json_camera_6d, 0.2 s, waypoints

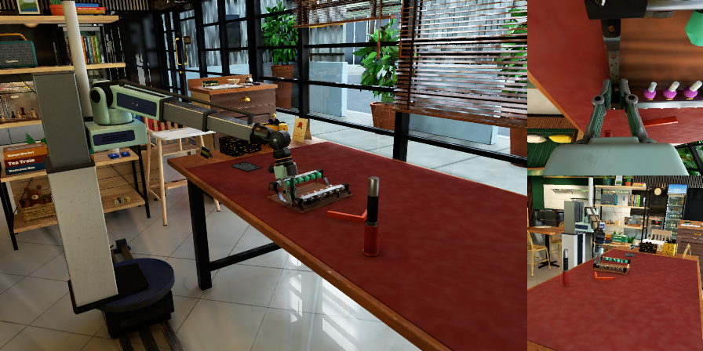R 105 89 1513, 20 98 8, 80 -21 56, 13. Base. Camera 593, -4 -95 -31
{"arm": {"position": [0.105, 0.089, 1.513], "rotation": [-0.563, 0.043, 0.825, 0.802, -0.211, 0.558], "gripper": 0.013}, "base": [0.000, 0.000, 0.000]}

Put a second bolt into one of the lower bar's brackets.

{"arm": {"position": [0.103, 0.082, 1.512], "rotation": [-0.563, 0.043, 0.825, 0.802, -0.211, 0.558], "gripper": 0.013}, "base": [0.000, 0.000, 0.000]}
